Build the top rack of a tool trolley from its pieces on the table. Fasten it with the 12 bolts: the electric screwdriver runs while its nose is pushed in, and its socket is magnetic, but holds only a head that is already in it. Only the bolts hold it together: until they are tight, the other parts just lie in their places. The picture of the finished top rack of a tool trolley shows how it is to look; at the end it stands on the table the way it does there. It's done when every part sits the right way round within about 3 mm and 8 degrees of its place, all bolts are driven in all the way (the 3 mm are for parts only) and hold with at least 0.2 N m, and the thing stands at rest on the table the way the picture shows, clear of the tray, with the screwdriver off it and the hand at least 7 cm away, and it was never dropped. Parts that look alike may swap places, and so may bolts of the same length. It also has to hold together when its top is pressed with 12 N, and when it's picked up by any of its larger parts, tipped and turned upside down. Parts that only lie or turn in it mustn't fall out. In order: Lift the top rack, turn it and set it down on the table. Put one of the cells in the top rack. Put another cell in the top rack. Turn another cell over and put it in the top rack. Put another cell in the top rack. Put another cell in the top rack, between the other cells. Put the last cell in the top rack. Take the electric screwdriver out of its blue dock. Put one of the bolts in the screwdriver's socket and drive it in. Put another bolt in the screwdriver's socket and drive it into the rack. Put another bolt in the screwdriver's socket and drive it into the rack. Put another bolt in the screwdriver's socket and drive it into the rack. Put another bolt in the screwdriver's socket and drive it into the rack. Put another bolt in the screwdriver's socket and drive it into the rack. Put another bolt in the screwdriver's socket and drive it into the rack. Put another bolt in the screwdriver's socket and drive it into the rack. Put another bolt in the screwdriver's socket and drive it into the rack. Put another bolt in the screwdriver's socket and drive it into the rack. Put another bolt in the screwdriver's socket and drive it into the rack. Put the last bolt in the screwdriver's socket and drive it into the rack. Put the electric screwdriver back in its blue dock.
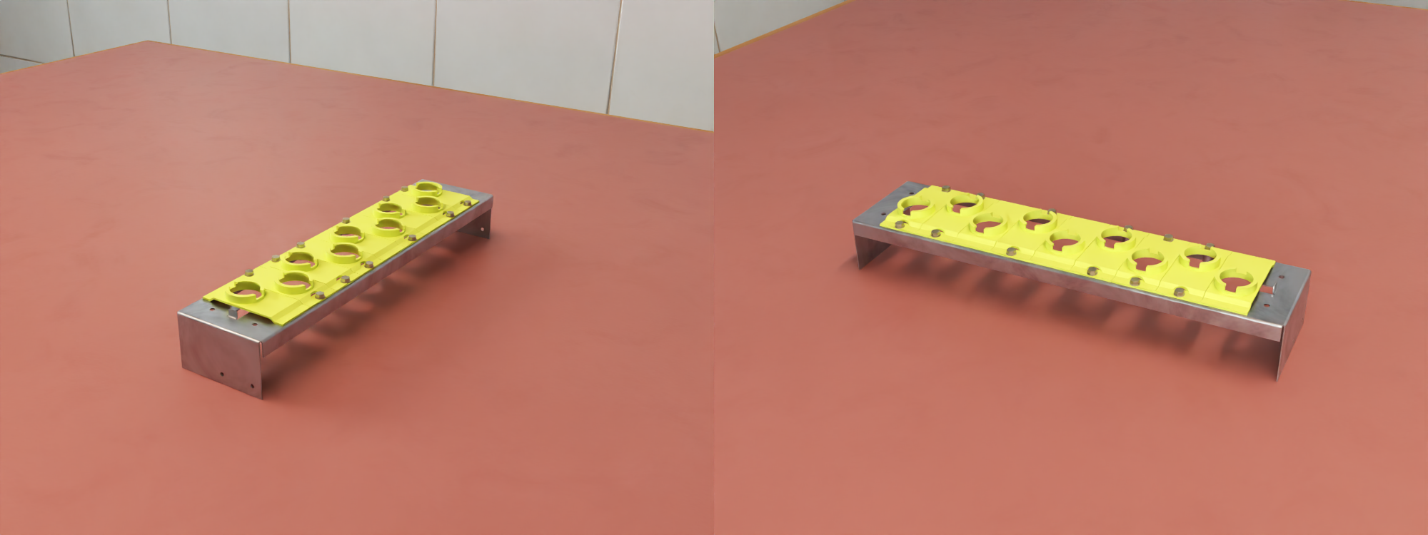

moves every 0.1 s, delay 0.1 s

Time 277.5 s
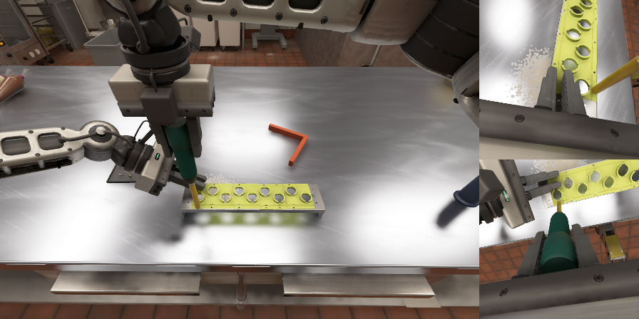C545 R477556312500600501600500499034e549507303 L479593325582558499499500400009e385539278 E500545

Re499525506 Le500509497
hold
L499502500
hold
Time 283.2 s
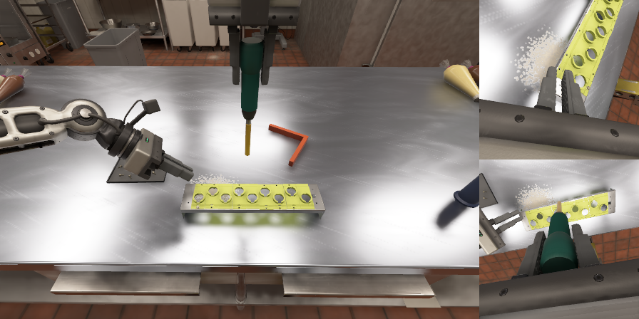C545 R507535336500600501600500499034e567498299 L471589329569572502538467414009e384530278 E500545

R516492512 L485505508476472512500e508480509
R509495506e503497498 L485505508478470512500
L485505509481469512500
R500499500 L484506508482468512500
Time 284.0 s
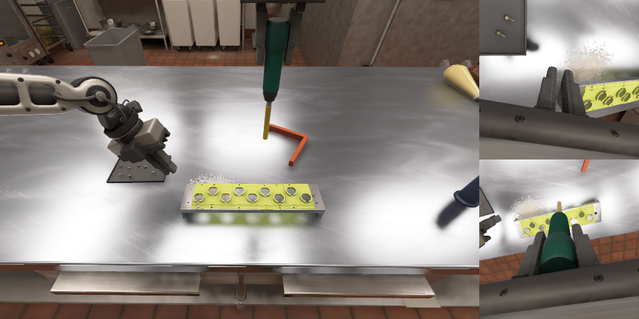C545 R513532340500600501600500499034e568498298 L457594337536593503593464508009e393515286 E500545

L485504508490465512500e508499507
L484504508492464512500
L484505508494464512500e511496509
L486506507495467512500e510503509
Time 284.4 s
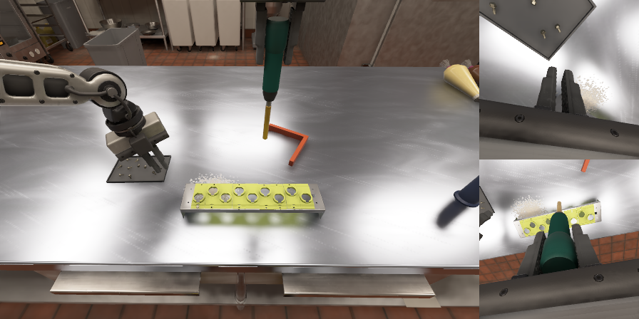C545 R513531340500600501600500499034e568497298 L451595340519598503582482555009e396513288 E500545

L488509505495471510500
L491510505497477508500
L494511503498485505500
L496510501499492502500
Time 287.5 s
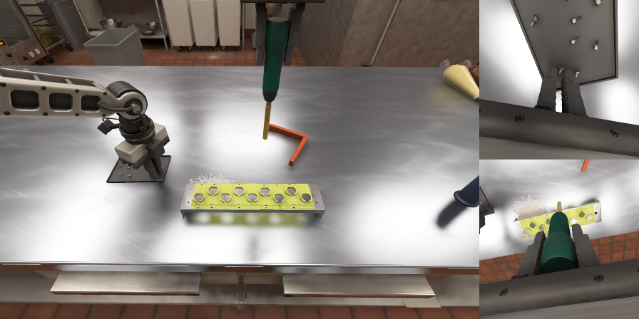C545 R513532340500600501600500499034e568498298 L444605343500600500546500589009e402520294 E500545

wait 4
L500500500500500500497
hold
hold
L500500499500500500497
hold
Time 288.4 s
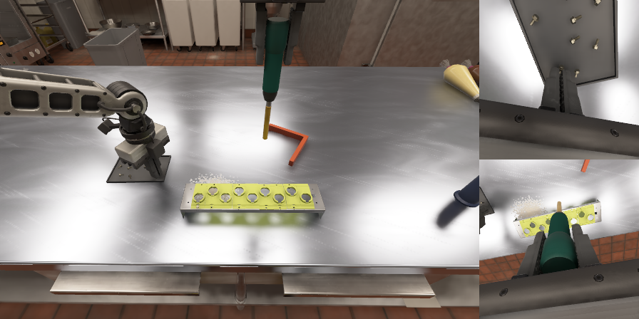C545 R513532340500600501600500499034e568498298 L444605343500600500546500589002e402520294 E500545

hold
L500500500500500500507
hold
hold
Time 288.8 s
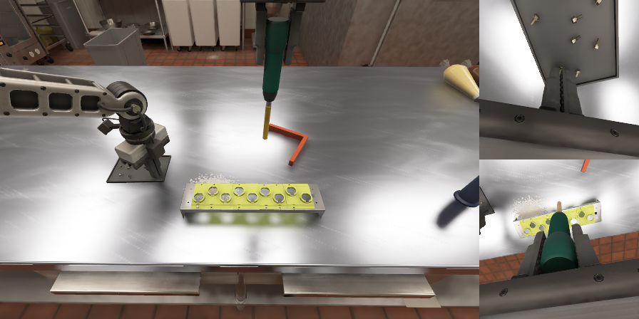C545 R513532340500600501600500499034e568498298 L444605343500600500546500589002e402520294 E500545

L500496500
L500491500501501499500
L503487501502505497500
L507485501502510495500
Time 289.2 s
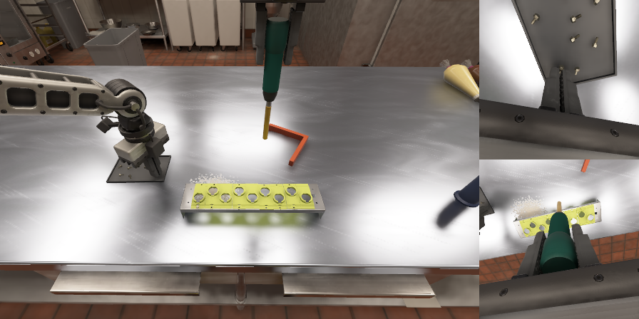C545 R513532340500600501600500499034e568498298 L444603343501600501547499588002e400518292 E500545

L513485500504517492500
L518487500506523488500
L521491500507529485500
L524494499508532483500
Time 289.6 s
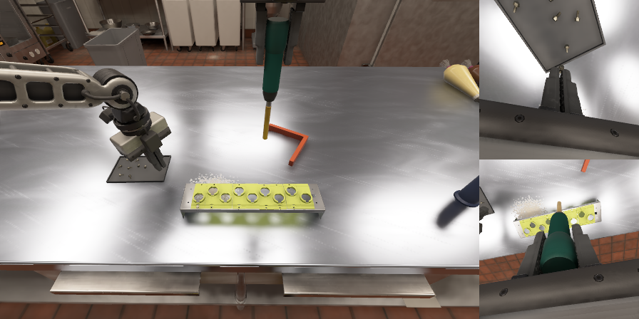C545 R513532340500600501600500499034e568498298 L451597343517598505570484570002e396520289 E500545

L525495498509533482500
L525494498511533483500
L525494498514532483500
L524494499517530483500
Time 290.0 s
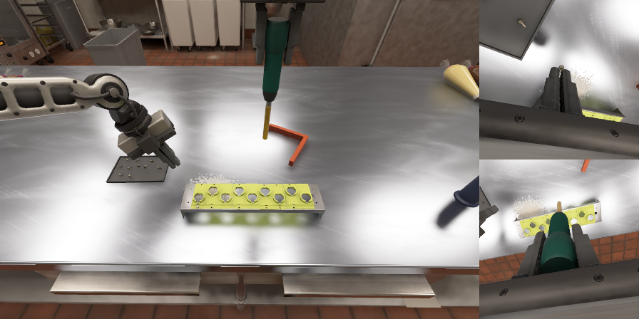C545 R513532340500600501600500499034e568498298 L461595343541591504586460531002e393526287 E500545

L524493500520528483500
L524493500522527483500
R500498500 L525492499523526483500
R500497500 L524492499524525482500
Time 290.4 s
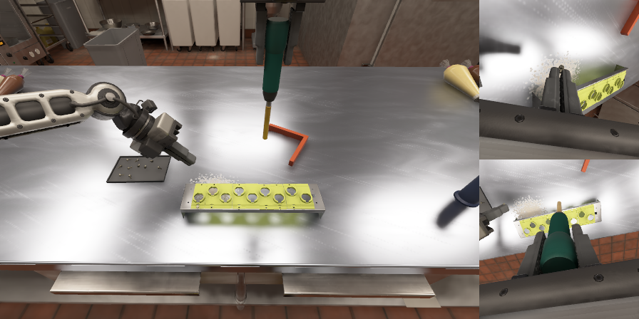C545 R513532340500600501600500499034e568498298 L473591342568573505572436473002e391537285 E500545

R500494500 L524492498526524483500
R500491500e498490496 L524492499528521483500
R500488499 L523492499530518483500
R500487499e496489495 L522492498531515483500
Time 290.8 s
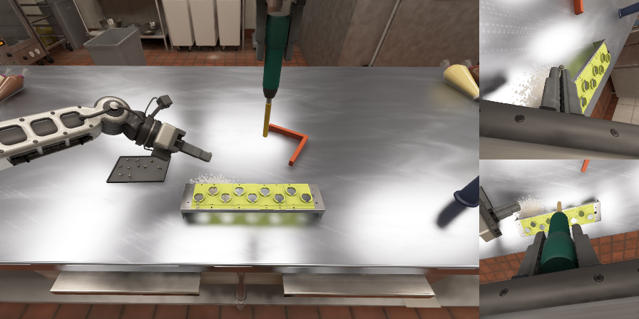C545 R513529340500600501600500499034e567494297 L484588342586551503537442428002e393550283 E500545

R498488500 L522491499532513483500
R496490500 L521491499532512483500
R494497500 L519492498529511484500
R492502500 L516494498524509487500
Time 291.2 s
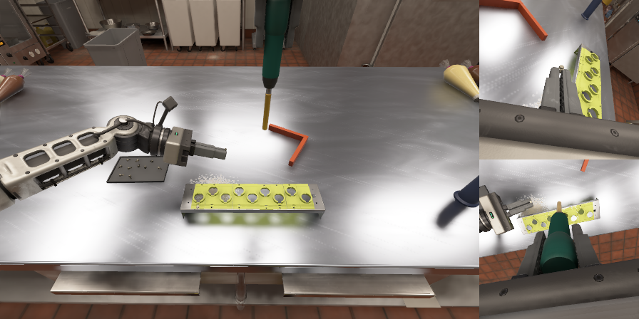C545 R512525340500600501600500499034e565492296 L493584341597525503509477403002e399564281 E500545

R490505501 L511496498517506491500
R488507500 L507497499511504494500
R488508500
R488508500
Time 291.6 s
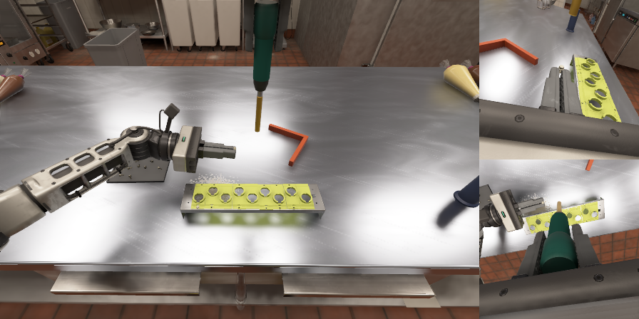C545 R508527341500600501600500499034e562493297 L497582340599513499500499400002e403569281 E500545

R488508500 L500500499
R488508500
R488508500
R488508500 L500500500501500500500
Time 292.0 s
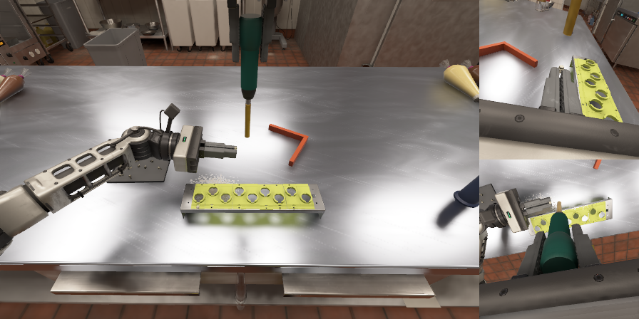C545 R502532341500600501600500499034e557495298 L498582340599512499499499400002e403569281 E500545

R490506501
R492504501
R494503500
R496502499
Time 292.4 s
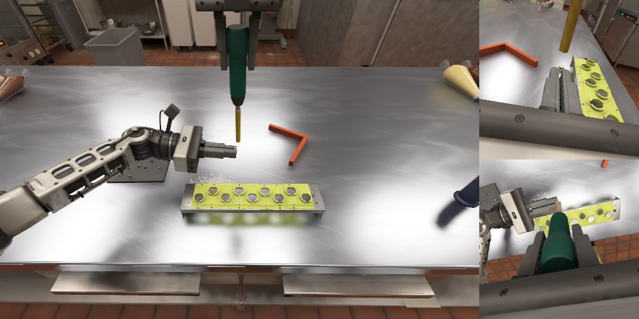C545 R498534341500600501600500499034e555496299 L498582340599512499499500400002e403569281 E500545

hold
hold
R500499500
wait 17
R500500500
R500502499
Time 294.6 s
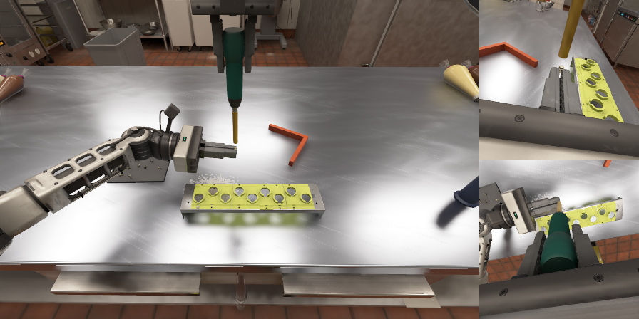C545 R497535341500600501600500499034e554497299 L498582340599512499499500400002e403569281 E500545

R500504498
R500504499
R500504499
R500504499
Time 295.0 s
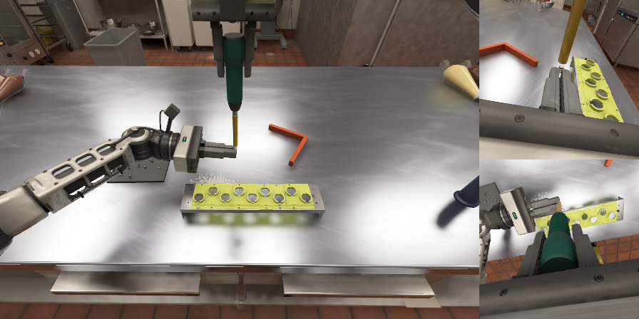C545 R497537341500600501600500499034e555498299 L498582340599512499499500400002e403569281 E500545

R500504500
R500504500
R500504500
R500504500
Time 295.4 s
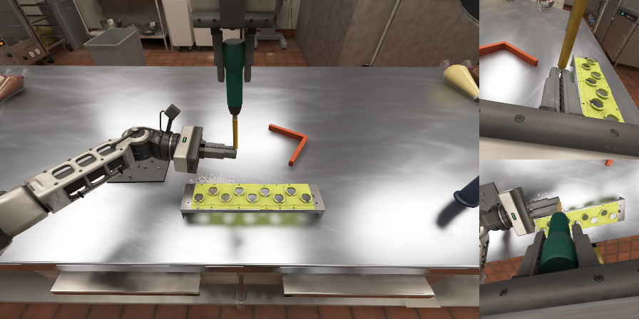C545 R497539340500600501600500499034e556498300 L498583340599513499499500400002e403569281 E500545

R500505500
R500505500
R500505500
hold
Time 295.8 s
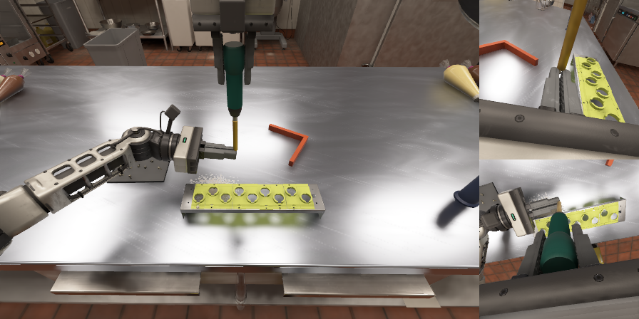C545 R497540340500600501600500499034e556499300 L498583340599513499499500400003e403569281 E500545

hold
hold
R500502500 L501497500500500499507
R500500500
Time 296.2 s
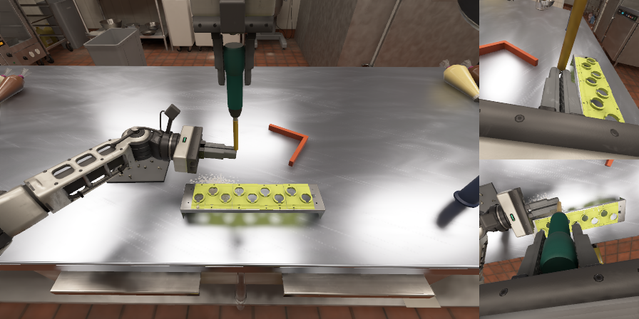C545 R497540341500600501600500499034e556499300 L498583340599513499499500400003e404569281 E500545

R500498500
R499499499
R499500499
hold
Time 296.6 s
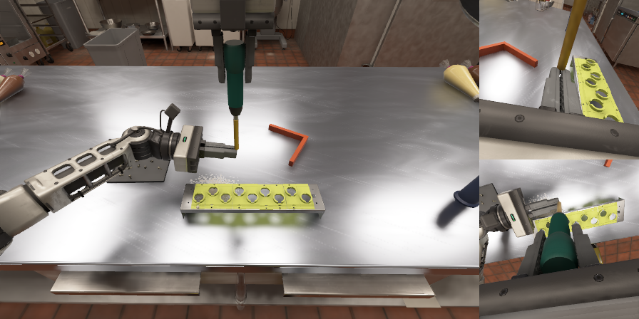C545 R498539341501600501600499499034e556498300 L498582340599512499499500400002e404569281 E500545

hold
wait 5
Re501517507
hold
L500500500
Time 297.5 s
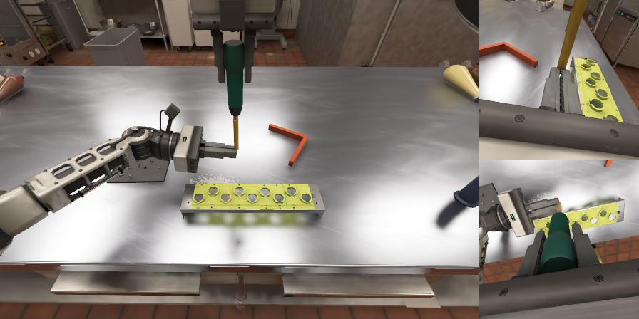C545 R497539340501600501600499499034e556501301 L498582340599513499499500400002e403569281 E500545

hold
hold
hold
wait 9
L500500500500500500514
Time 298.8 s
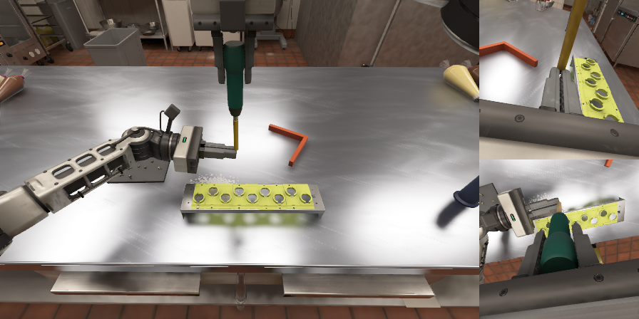C546 R496540340500600501600500499034e555503301 L497583340599512499499500400002e402569281 E500545

L500500500500500500507
hold
R500499500
hold
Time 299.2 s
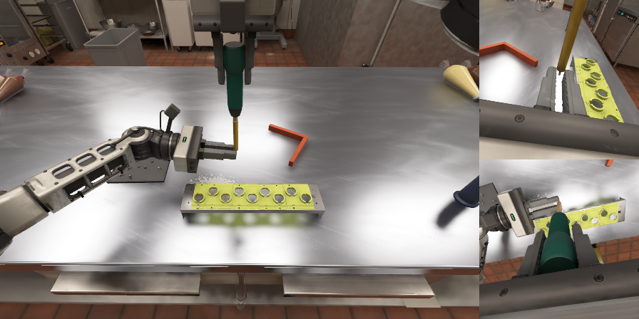C546 R496540340500600501600500499034e555503301 L497583340599512499499500400010e402569281 E500545

R500498500 L499500500
R500496500 L495500500
R500493499 L489501499500500501500
R499492499 L483502495500500503500
R496494497 L477503489500500507500e478487491
